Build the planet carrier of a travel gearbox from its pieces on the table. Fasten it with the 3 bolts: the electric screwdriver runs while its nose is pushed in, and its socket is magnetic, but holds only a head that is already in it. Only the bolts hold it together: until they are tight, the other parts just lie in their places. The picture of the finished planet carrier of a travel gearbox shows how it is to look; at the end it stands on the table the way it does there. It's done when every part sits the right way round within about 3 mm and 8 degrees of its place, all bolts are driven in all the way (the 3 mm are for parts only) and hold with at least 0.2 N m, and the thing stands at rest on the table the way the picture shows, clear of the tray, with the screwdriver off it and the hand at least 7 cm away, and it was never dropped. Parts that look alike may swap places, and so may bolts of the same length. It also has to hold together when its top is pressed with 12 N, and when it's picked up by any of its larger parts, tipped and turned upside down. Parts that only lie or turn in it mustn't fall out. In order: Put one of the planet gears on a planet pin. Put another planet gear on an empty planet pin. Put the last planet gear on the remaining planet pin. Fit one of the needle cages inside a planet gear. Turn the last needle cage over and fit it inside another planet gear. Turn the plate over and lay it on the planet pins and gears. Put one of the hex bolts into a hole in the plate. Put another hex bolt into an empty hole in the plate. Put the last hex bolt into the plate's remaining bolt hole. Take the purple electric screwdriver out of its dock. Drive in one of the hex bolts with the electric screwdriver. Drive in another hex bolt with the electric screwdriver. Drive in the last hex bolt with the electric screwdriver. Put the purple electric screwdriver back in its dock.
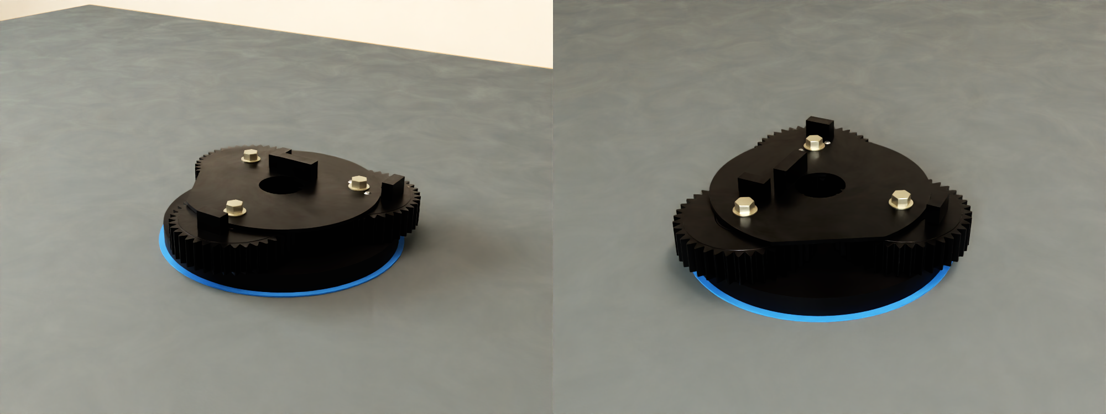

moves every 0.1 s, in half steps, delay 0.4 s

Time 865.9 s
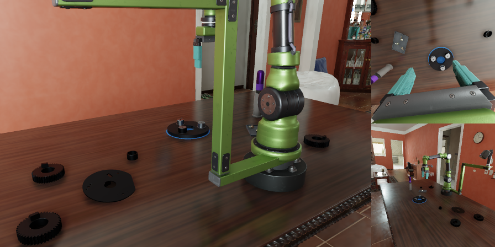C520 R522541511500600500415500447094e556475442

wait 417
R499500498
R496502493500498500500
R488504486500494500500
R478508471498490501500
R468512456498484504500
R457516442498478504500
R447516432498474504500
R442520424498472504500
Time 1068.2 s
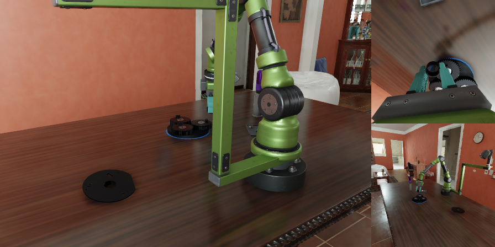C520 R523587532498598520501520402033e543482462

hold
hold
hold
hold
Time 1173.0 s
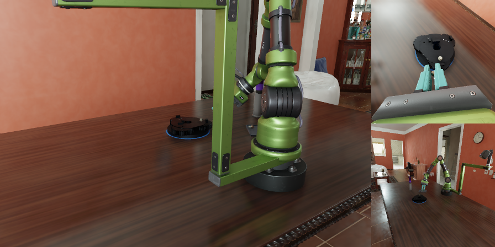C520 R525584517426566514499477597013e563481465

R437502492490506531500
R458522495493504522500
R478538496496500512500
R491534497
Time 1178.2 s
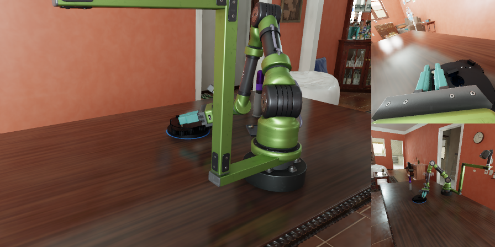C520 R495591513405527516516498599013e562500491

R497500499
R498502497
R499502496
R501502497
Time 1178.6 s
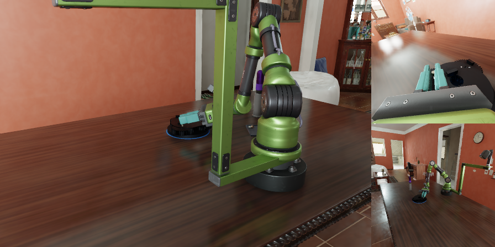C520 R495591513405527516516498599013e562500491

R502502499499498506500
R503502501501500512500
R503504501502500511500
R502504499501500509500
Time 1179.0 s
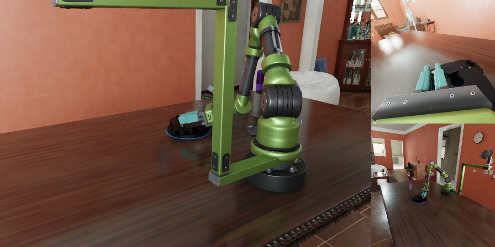C520 R495591513405527516516497599013e562500491

R500502500502500506500
hold
hold
hold
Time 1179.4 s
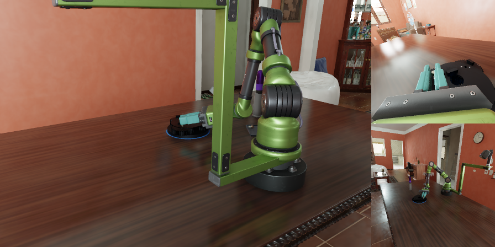C520 R495591513403520516516498599013e565504494

hold
hold
hold
R500500500500500500514
R500500500500500500504
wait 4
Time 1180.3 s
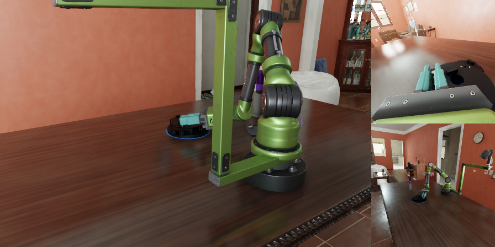C520 R495592513403518516516497599013e565505495

hold
hold
hold
hold
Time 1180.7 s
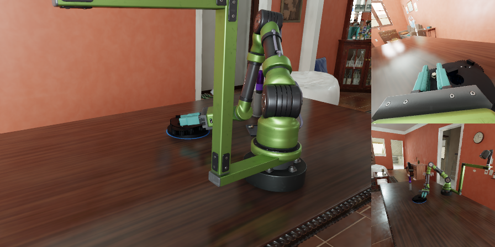C520 R495592513403518516516497599017e565505495

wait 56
R500494500
R500484500
R506470501505498497500
R514458503511496491505
R526466507522492483500
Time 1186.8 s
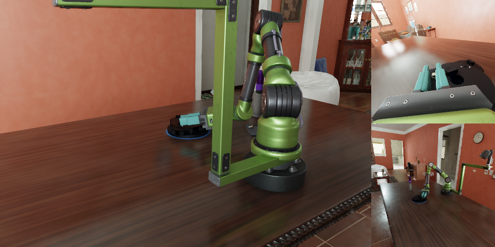C520 R495591513403518516516497599017e565505495

R538482506533490473504
R547496509540486466500
R552502509543482464500
R553504510545480463500
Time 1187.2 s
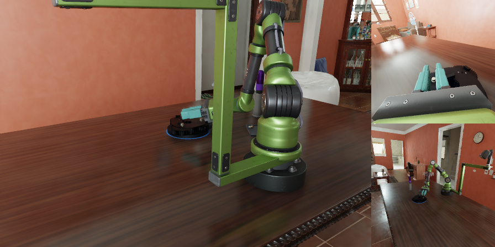C520 R498584514404524515512487598017e564495486

R553506510544476461500
R555506511540474463504
R555506511539472464505
R555506511538468463500
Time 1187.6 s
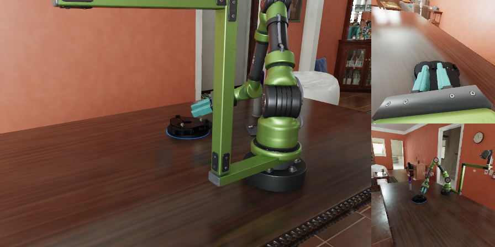C520 R510584516411544515492455589021e564487476

R557506510537466461507
R558506512535464462500
R555506511532462464500
R555506511529462464500
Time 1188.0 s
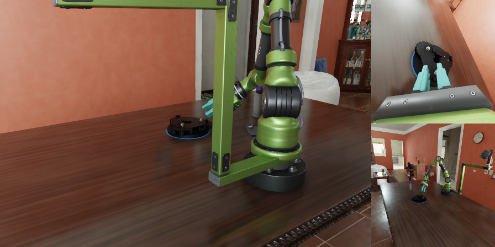C520 R520585518422561513464439570021e564484470

R554506509526460463503
R554506509524456464500
R557506510522454464500
R560506510520454465500
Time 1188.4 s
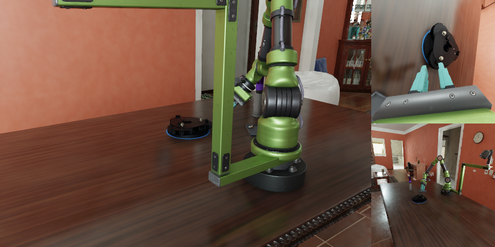C520 R533586520438578512431439538028e564481465

R557508510515452466500
R557508510513450465500
R557508510511450466500
R556508508508452468500
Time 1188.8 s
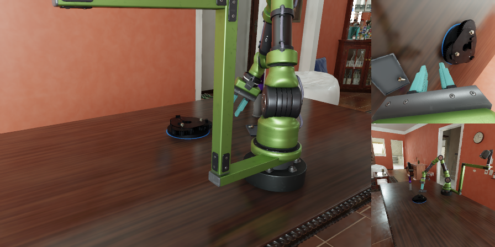C520 R546587523458590509410457501031e563480463

R553508508506454469500
R543514507504462473500
R533522507501470480500
R522526504501482487500
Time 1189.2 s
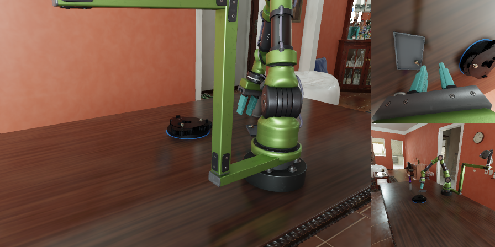C520 R558589525479597507409483462031e563481464

R508522502501492494500
R502516499
R500506500
hold
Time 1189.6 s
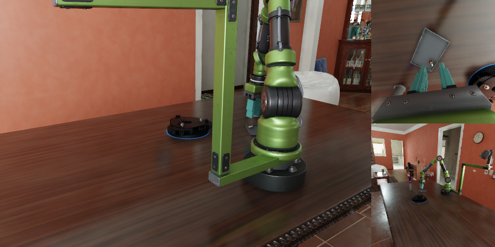C520 R567593527495600505421499439031e562482467

hold
hold
hold
hold
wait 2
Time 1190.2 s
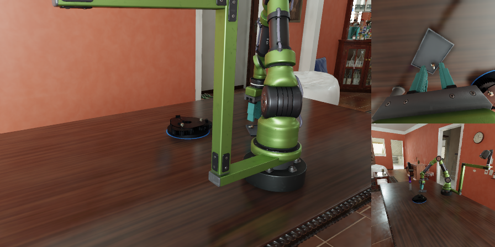C520 R568596527496600506422500438031e562483469

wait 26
R500502500500500500503
R500510500501500502500
R502520499504500502493
R502528499505500504500
R502530499505502504500
R500524500504502502500
R500516500
R500510500
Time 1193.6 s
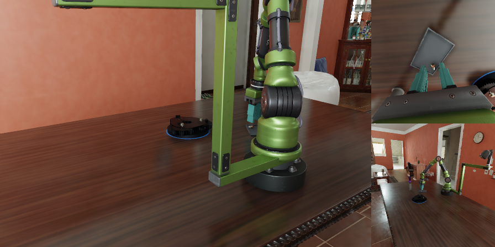C520 R568599527494600507422500437034e564484471

R500508500
R500508500
R502506499
R500504500
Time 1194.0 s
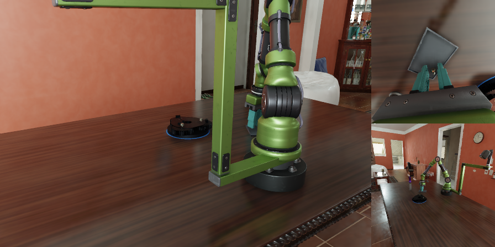C520 R568603527493599510421500438024e565486473

R500504500
hold
hold
R500500500500500500476
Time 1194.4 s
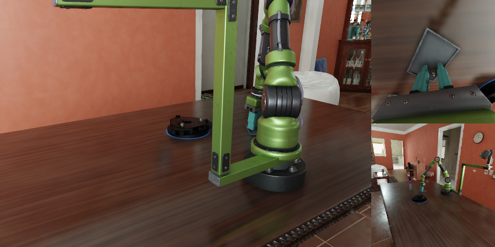C520 R568605527493599509421500438024e565486474

hold
hold
hold
hold
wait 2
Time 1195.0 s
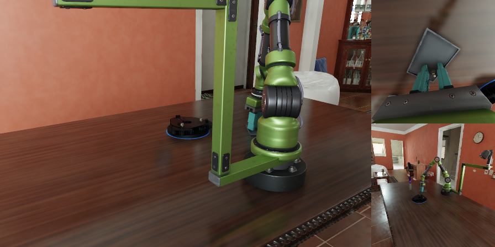C520 R568605527493599509421500438024e565486474

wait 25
R500494500
R500484500
R496466501501498497500
R487448502501494494500
R469448504502486484500
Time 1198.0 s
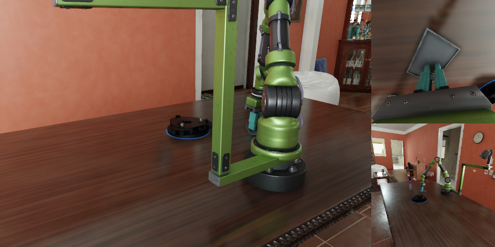C520 R568605527493599510421500438013e565486474

R448462508501478473500
R430472511499470462500
R417476512497466456500
R408478514494464451500
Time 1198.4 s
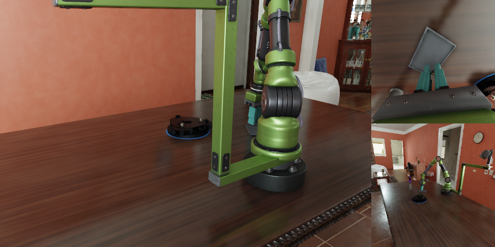C520 R567598527495599510423502436013e563483469

R404478514491462451500
R404480514487462451500
R405480513484464451500
R405480513481466450500
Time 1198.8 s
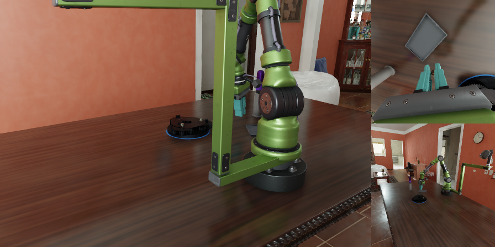C520 R550590529523597511445522420013e546483466

R406480515478468450500
R406484515475470452500
R408486514473474453500
R416488511474478455500
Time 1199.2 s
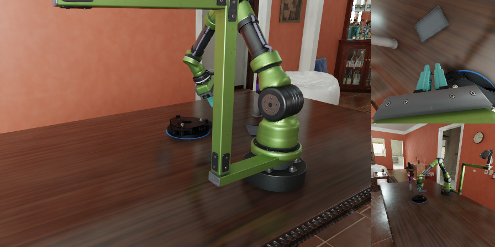C520 R528585532554583513479528406013e526494471

R427494510476482461500
R447512507481488472500
R467534505486492483500
R483540504492496491500
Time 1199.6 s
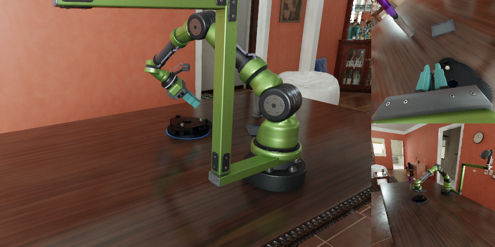C520 R508581535578561513507512401013e506515474

R495532503
R499520503499500498500
hold
hold
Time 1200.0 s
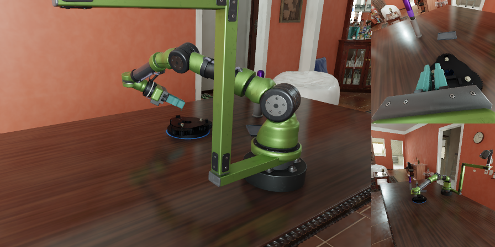C520 R497584536587547514516499401013e498531475

R500500500
hold
hold
hold
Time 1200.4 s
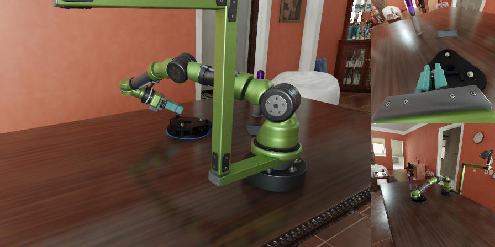C520 R497589536588545514517497401013e497537476

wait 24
R503504501497498499500
R503508501494498499500
R502510499496498501500
R500510500
R500508500
hold
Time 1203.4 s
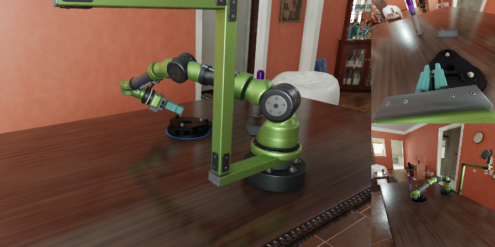C520 R497589536588545514518496402013e497537476

R501502502
R501502502
hold
R498500501
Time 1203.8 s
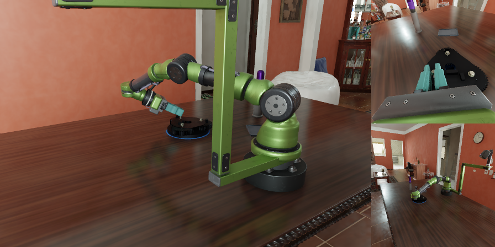C520 R497591536588546514518494402013e497537476

hold
R497500499
R499502498
R501502497
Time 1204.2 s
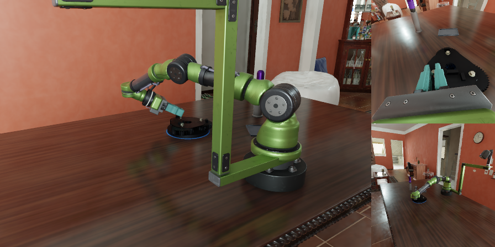C520 R497591536588546514518494402013e497537476

hold
R502500499
R503500501
R502502503
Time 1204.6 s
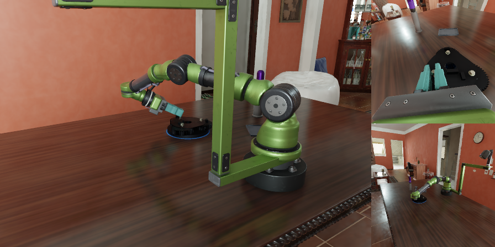C520 R497592536588546514518494402013e497538476

hold
R499500503
R498500501501500494500
R497500499502500492500
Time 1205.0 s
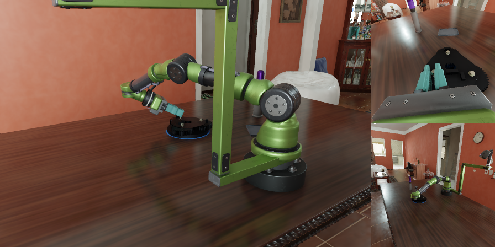C520 R497592536588546514518494402013e497538476

R497502499502500489500
R497506499502500489500
R497508499502500492500
R500506500
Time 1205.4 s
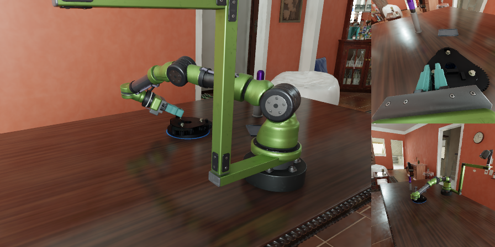C520 R497592536589544513518494402013e497539477

R500506500
hold
hold
hold
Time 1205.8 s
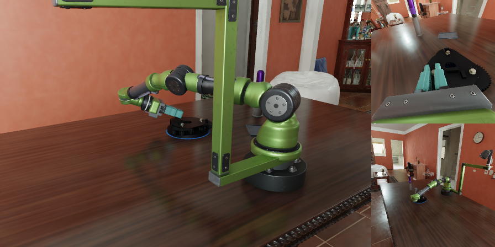C520 R496593536592537514517494402013e496547476

hold
R500498500500498500514
R500498500500498500504
R500500500500500500500
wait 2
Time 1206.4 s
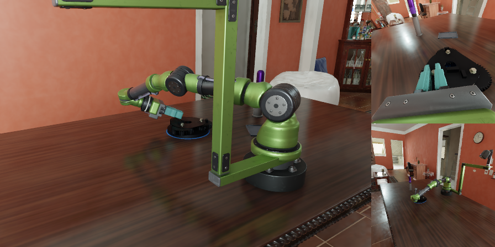C520 R496594536592537514517494402013e496547476

hold
hold
hold
hold
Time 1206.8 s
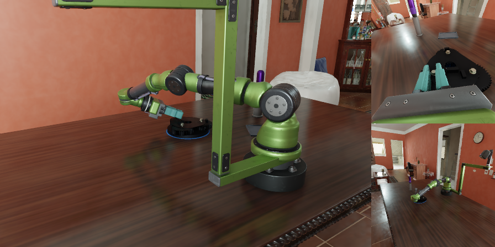C520 R496593536592537514518494402017e496546476

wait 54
R500492500
R503480501500500500505
R511462505501500504500
R520448508501500509508
R541446518499502517500
R567452528498502526514
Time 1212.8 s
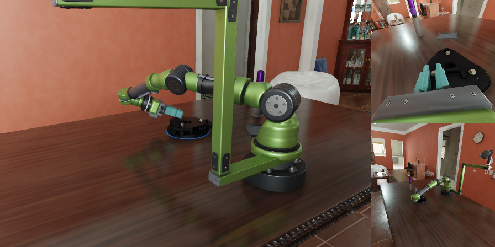C520 R497591536592537514518494402017e496544476

R580458533500502532500
R583462534501504533506e583394516
R586462531499504534500
R587462533499504534506
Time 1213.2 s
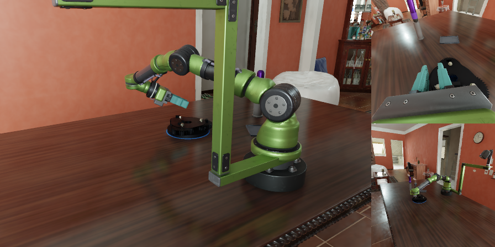C520 R504582539588546513517495402031e499531476

R588464535499504534500
R588464535499504534507
R588464535499504534500
R588464535497504536505
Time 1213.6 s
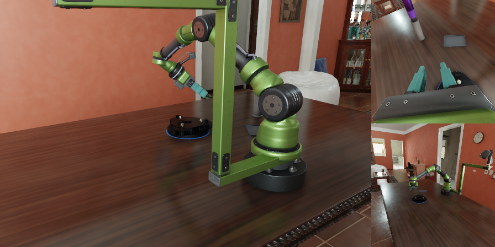C520 R522573547573567511516499401043e516507479

R587466536496504534500
R587466536498504533503
R587466536497504536500
R587466536497506536500
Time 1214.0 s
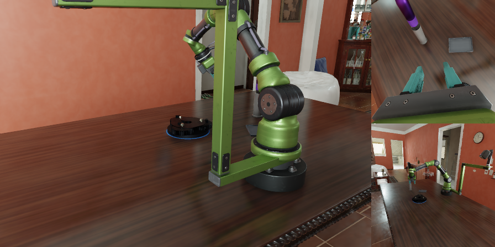C520 R544564555550586508512502401055e539494480

R584470535496506534500
R581472535495504532500
R571476530497504528500
R557482524498504523500
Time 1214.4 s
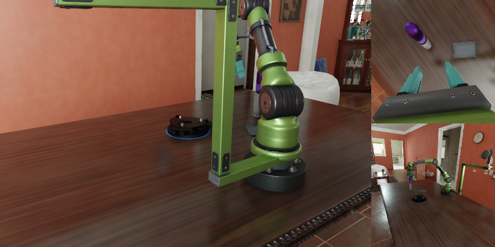C520 R563556563526596504508502400058e553494484

R540488517498502516500
R526494509499502510500
R513496506
hold
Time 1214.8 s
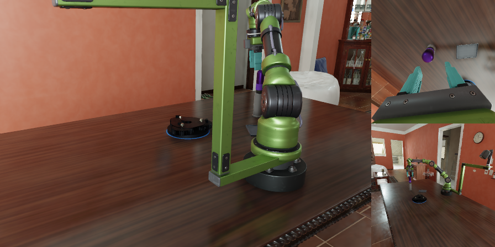C520 R577551569507600501504501400058e564500491

hold
hold
hold
hold
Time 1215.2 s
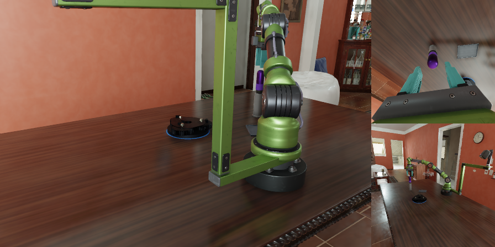C520 R582550571500600500503500400058e569507496

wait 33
R500502500500500500503
R500510500
R500522500500500500492
R501536502
R501546502
R501554502
